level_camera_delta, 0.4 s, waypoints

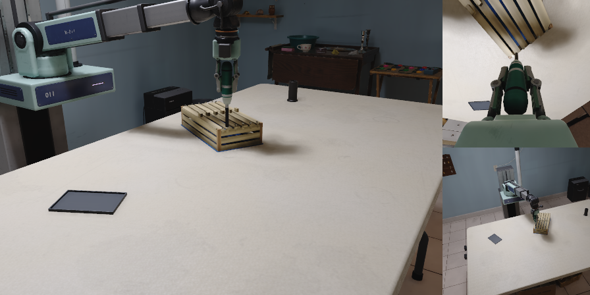R 15 252 1188, 0 100 4, 99 1 -16, 30. Base. Camera 449, 0 35 94, 100 1 0

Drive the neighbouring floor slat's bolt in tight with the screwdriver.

R501505500500500500471
